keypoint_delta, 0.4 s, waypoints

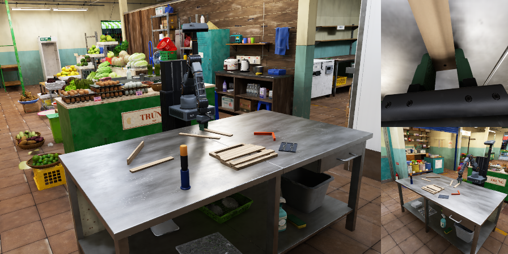R 71 639 2156, 1 100 0, -68 0 -74, 33. Base. Camera 1415, -1 28 96, 100 4 0

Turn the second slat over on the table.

R501501499507499512489499493 B500500500
